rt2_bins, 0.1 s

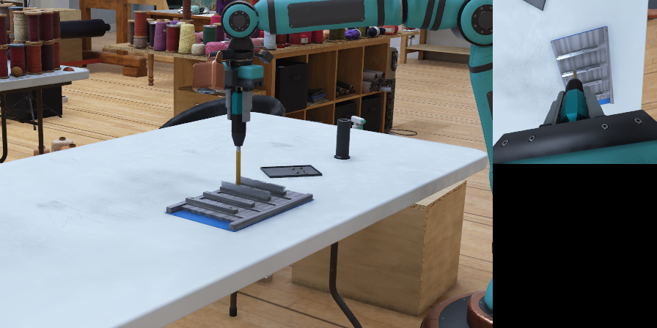R 655 410 206, -2 0 -100, -100 6 1, 33. Base. Camera -409 1958 572, 54 -80 -25, -83 -56 2

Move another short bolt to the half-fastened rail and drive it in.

0 128 128 127 128 128 128 254 128 128 128
